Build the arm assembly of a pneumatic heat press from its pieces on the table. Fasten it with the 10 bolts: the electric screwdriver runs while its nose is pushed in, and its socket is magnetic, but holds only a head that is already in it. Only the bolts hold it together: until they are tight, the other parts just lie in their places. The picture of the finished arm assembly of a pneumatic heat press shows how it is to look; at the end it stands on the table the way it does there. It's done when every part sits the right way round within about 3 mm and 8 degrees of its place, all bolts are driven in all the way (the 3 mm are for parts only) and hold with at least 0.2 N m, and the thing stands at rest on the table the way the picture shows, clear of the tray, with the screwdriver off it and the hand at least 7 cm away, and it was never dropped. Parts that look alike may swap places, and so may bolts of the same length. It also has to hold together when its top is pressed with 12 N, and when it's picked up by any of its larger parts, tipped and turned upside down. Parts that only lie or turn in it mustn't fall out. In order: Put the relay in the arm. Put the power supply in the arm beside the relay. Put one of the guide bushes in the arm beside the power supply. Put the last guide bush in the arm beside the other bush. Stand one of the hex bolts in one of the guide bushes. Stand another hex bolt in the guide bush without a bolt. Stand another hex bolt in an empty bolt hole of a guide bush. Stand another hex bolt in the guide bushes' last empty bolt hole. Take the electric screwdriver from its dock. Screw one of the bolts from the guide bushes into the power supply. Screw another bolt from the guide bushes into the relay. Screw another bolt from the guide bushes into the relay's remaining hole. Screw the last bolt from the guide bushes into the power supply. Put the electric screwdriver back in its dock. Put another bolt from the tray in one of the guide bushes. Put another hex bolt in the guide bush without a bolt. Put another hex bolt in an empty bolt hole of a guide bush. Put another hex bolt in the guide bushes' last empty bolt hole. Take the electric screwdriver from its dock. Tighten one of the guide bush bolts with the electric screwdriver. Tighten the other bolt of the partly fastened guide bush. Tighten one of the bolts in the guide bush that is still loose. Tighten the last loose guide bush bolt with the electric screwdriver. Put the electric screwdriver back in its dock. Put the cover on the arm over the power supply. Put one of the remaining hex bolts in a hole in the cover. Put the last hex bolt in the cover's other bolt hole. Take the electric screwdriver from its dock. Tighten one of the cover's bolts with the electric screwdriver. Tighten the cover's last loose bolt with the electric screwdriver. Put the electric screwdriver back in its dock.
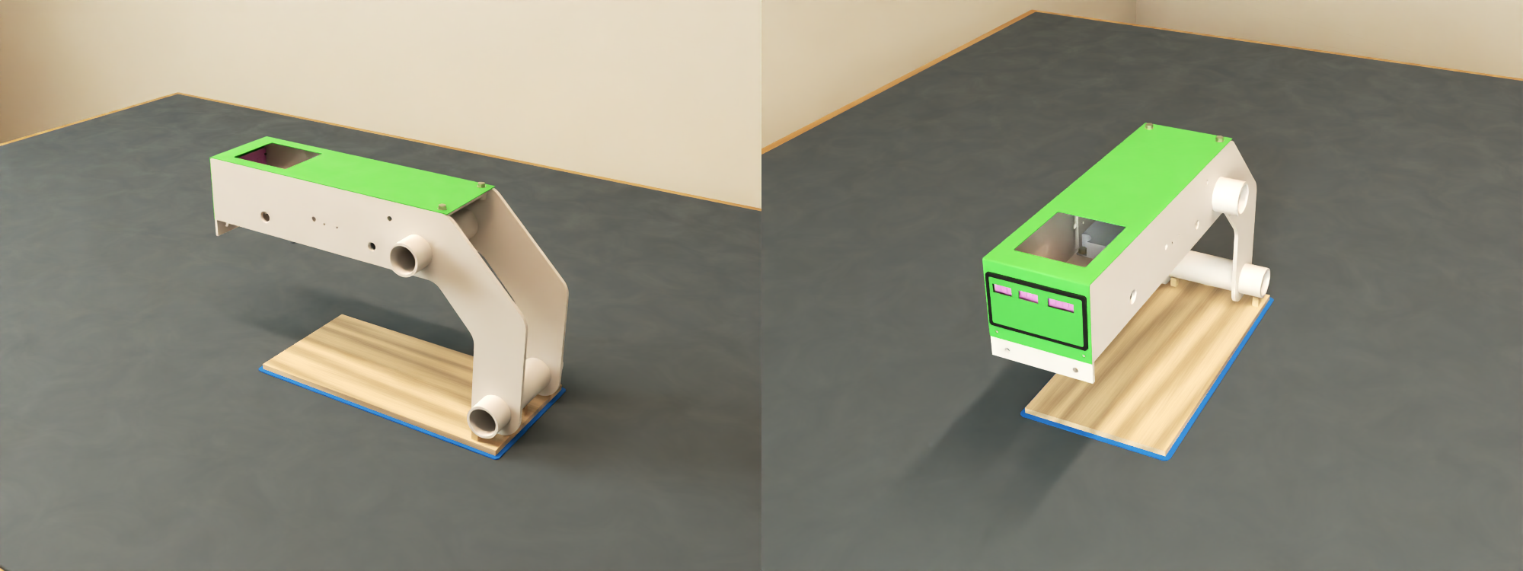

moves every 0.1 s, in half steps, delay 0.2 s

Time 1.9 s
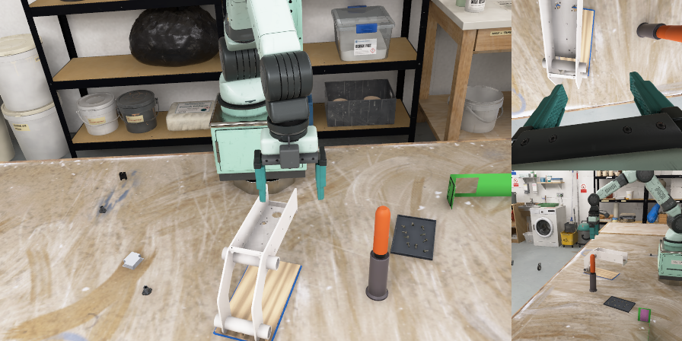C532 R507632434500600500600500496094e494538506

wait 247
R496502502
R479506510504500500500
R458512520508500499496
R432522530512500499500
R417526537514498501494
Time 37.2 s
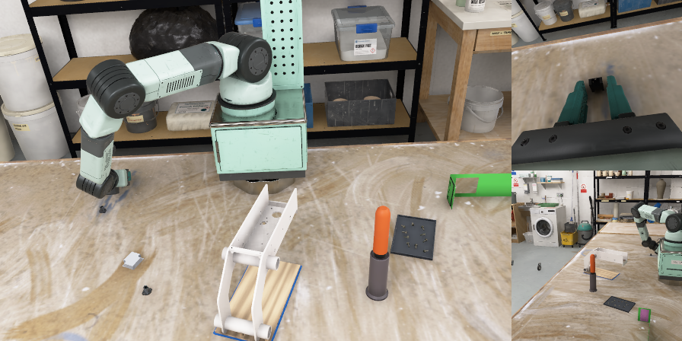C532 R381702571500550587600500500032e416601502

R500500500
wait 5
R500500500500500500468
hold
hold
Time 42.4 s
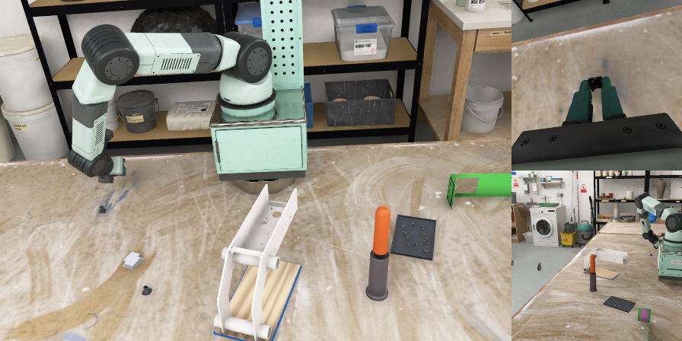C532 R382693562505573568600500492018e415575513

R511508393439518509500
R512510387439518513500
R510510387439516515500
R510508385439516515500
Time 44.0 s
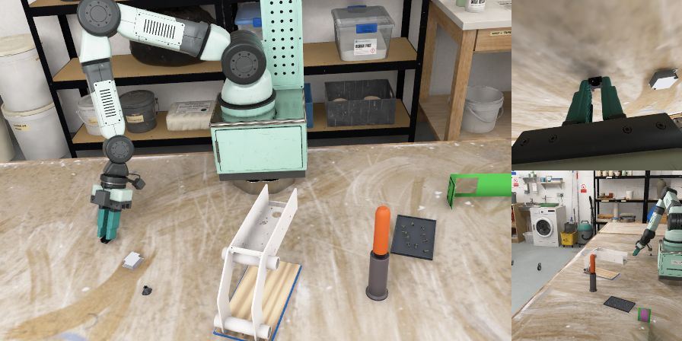C532 R387701496478585453590500457018e400575553

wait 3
R500502498
R500506498
R500506500
R500506500
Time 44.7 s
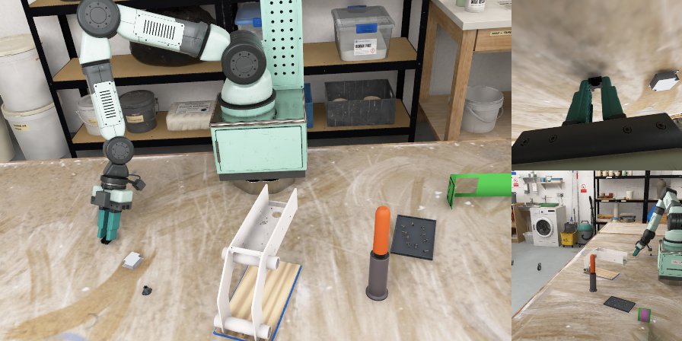C532 R387701496478586453590500457018e399575553

R500506500
hold
R500500500
hold
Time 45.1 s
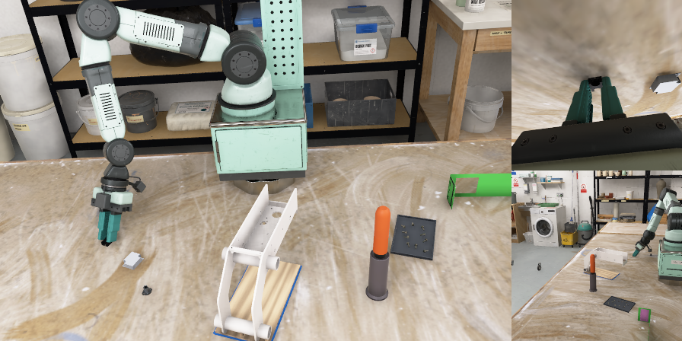C532 R387703496478586453590500457018e399576553

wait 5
R500500500500500500514
R500500500500500500512
hold
hold
hold
hold
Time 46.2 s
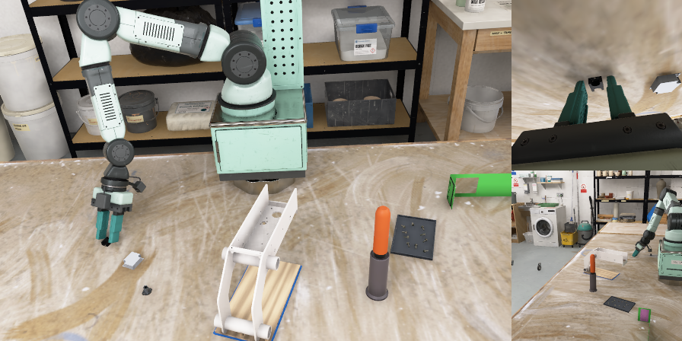C532 R387703496478586453590500457030e399576553

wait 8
R500500500500500500508
R500492500506500497500
R500480500514500495515
R500482500529498487500
R500494502546500478505
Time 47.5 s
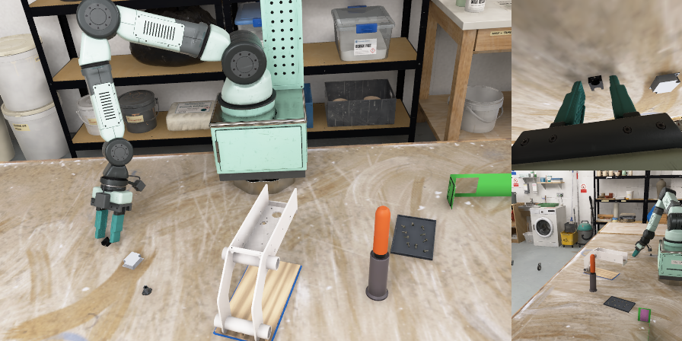C532 R388701496480588457590500457045e401572549

R500498500550500476500
R500496500544500480500
R500498502535500485500
R500498500523500490500
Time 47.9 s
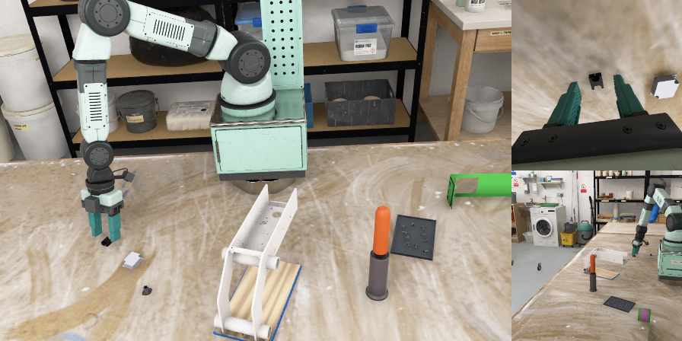C532 R388700496495599488591499458050e413566524

R500500500514500495500
R500500500508500497505
hold
hold
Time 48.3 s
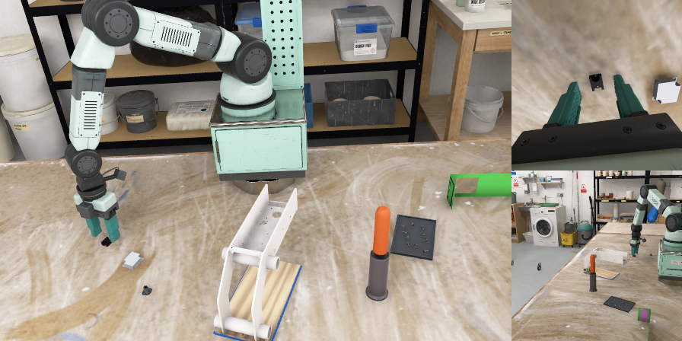C532 R388700496500600500591500458051e417567516

R500500500500500500497
hold
hold
hold
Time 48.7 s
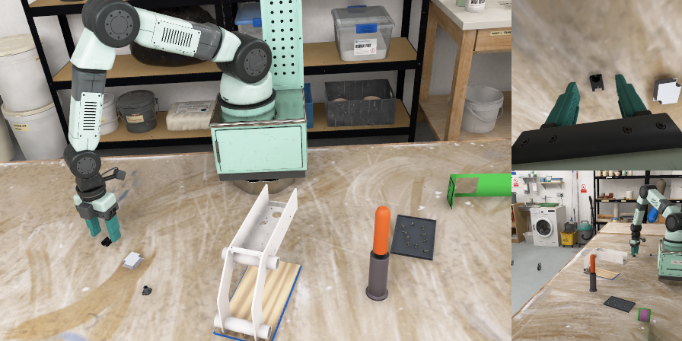C532 R388700496500600500591500458052e418567516

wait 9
R500500500500500500484
R500508500
R502516502500502500481
R502518502
R500512500
R498506498
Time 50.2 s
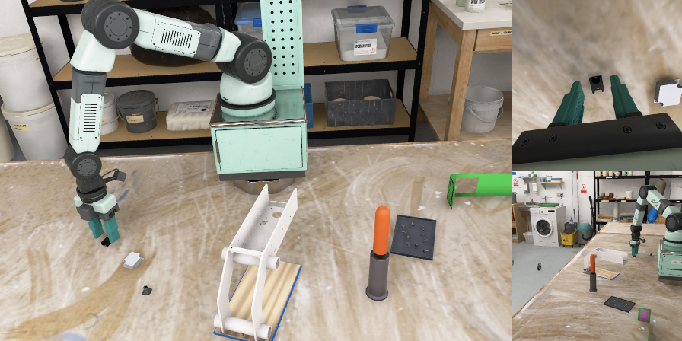C532 R388702497500600500590500457033e417569515

R500504498
hold
R500502500
R500500500500500500503
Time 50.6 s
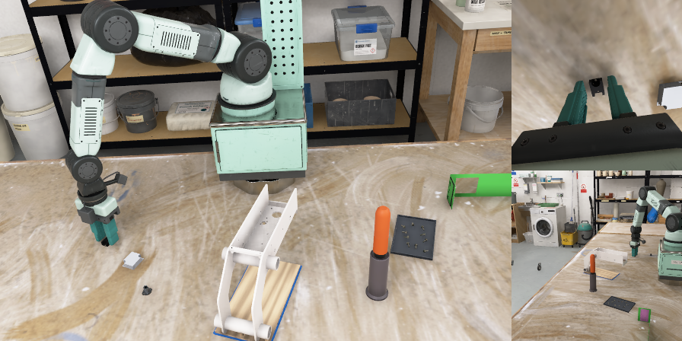C532 R388703496500600500590500457033e416570515

hold
R500500500500500500496
hold
hold
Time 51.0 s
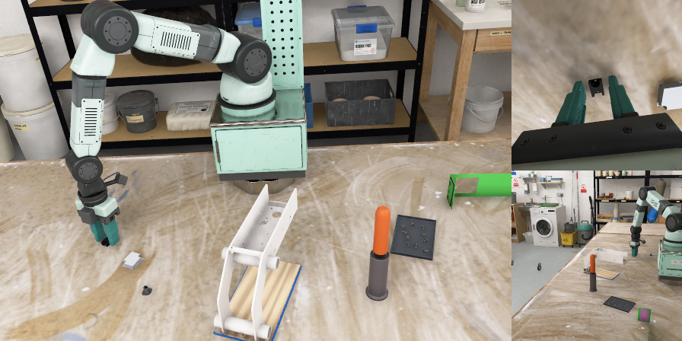C532 R388703496500600500590500457036e416570515

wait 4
R500502502
R500504502
R500506502
R500506500
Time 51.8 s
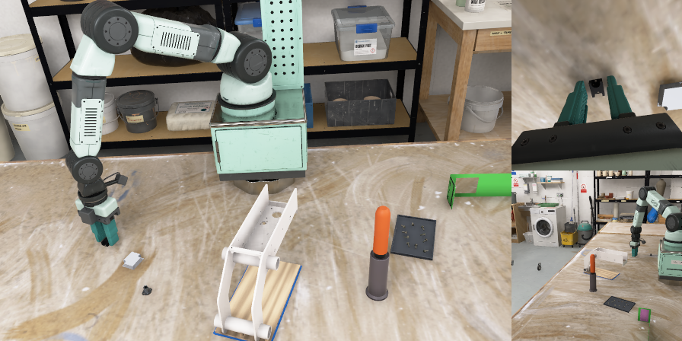C532 R388704497500600500590500457032e416571515

R500506500
R500504498
R500504500
R502506500
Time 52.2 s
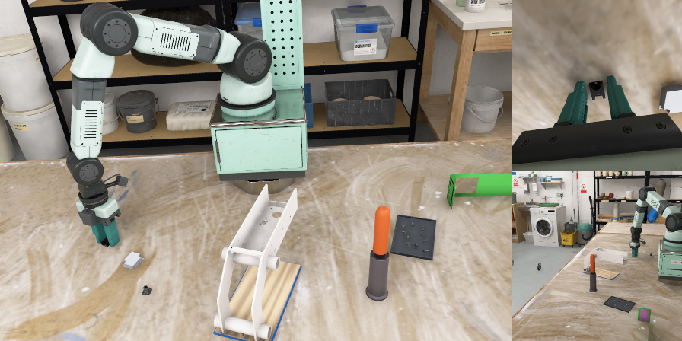C532 R388705497500600500590500457032e416572515

R500500500
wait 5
R500500500500500500468
hold
hold
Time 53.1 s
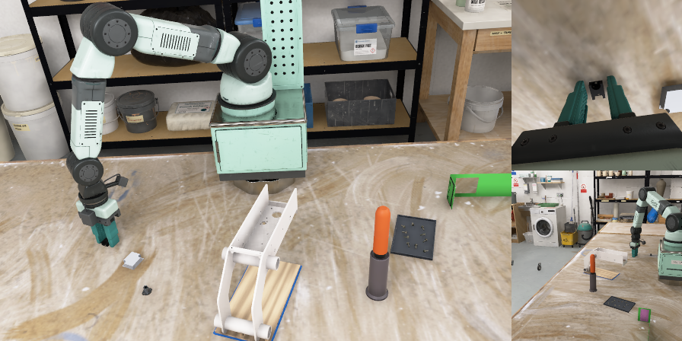C532 R388705497500600500590500457032e416572515

hold
R502498500
R502490500
R500480500
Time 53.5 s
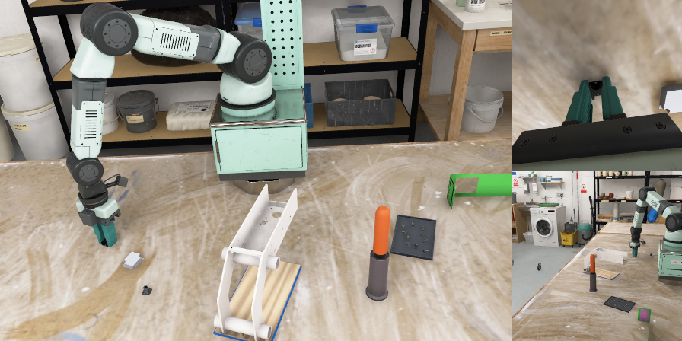C532 R388705497500600500590500457019e416571515

R498476500
R500478500
R500488500
hold
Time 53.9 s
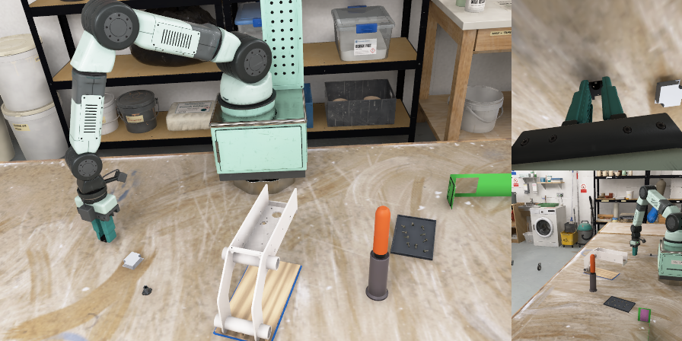C532 R388700497500600500590500457019e417568516

hold
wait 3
R510496495500496500500
R529486485500486500500
R552474473500476500500
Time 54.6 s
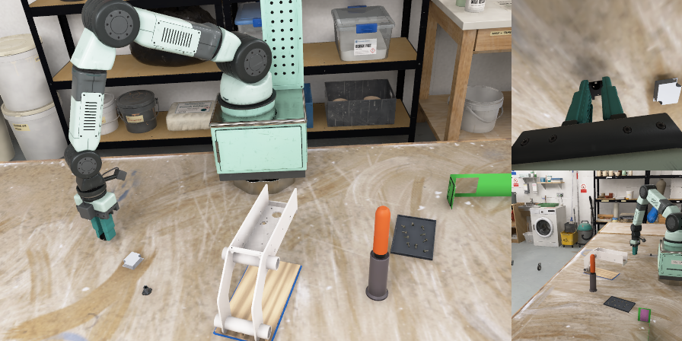C532 R389700496500600500591500458019e418567515

R569466462500468500500
R584460454500464500500
R586458454500464500500
R590456452500462500500
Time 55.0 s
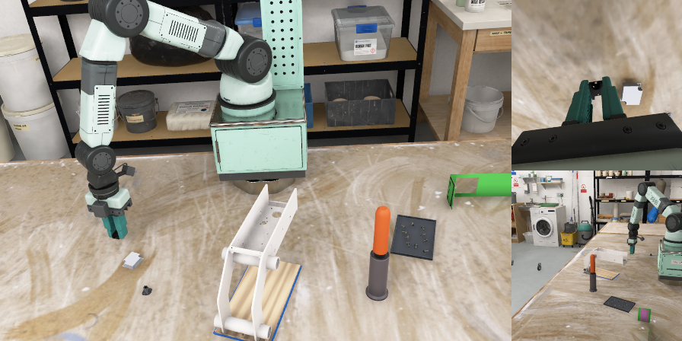C532 R402693489500600500598500478019e427559511

R590454452502462500500
R588454452502464498500
R588454454500464498500
R588452454500462500500
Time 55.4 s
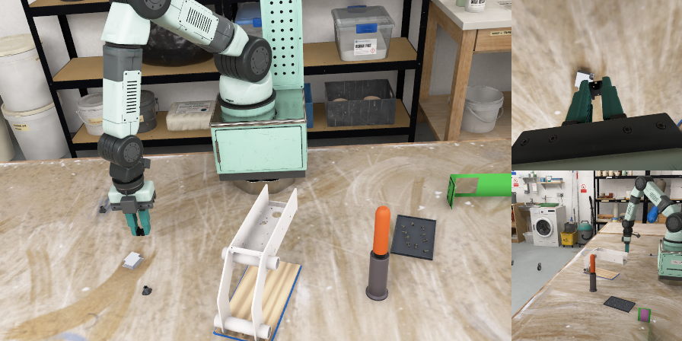C532 R421683479500600500600500506019e441551507

R588452452500462500500
R586452454500464500500
R587454456500466500500
R590454452500464498500
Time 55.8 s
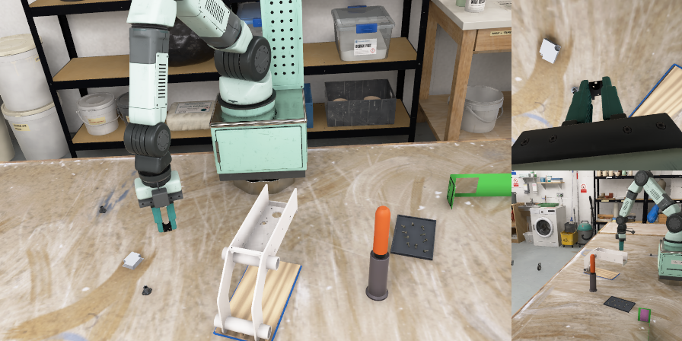C532 R440673469500600500595500533019e454543507

R586456454500462498500
R586456454500462500500
R588458452500462500500
R590458450500460500500
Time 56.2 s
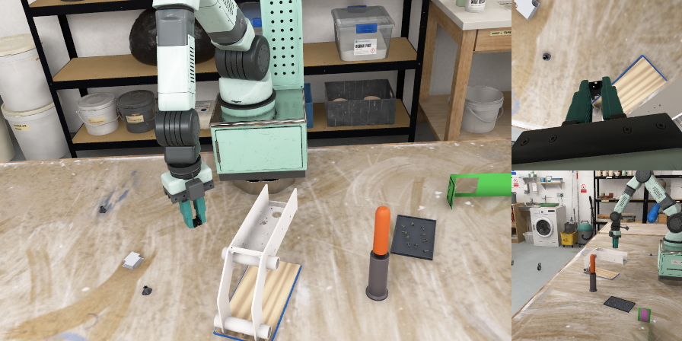C532 R459663459500600500582500557019e465539508

R588462452500458500500
R588470454500454500500
R591480456500448498500
R573504464500452498500
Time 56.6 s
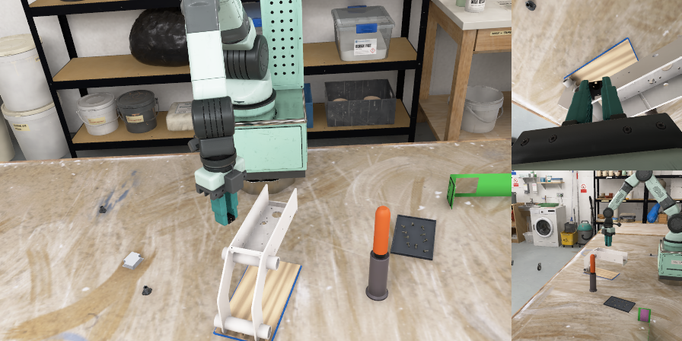C532 R479655449500600500559500580019e472539506

R546536476500464500500
R525558488500480500500
R514560495
R506550497
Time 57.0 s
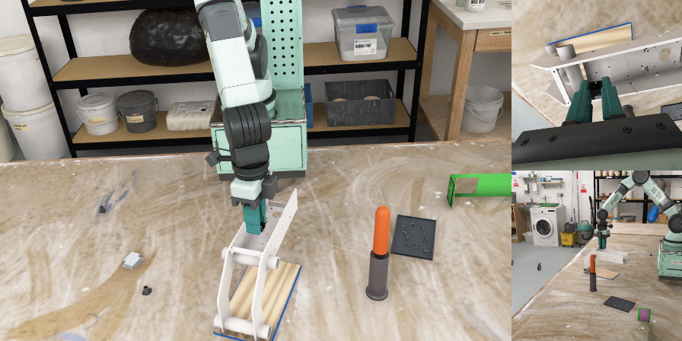C532 R490661443500600501535500594019e475545499

R502532500
R502516500
R500508500500498500500
R500504500
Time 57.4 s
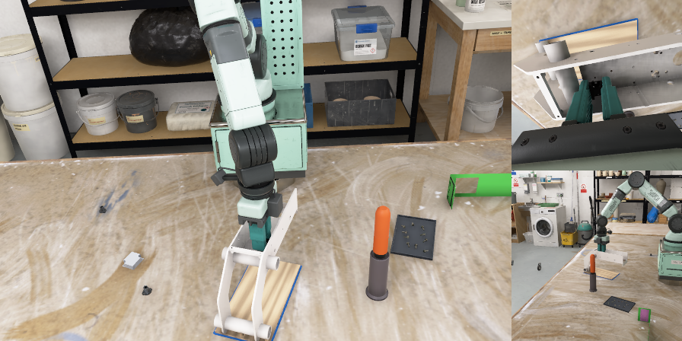C532 R491668443500600500535500594019e476549495

R500502500
hold
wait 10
R500506498
R502510496
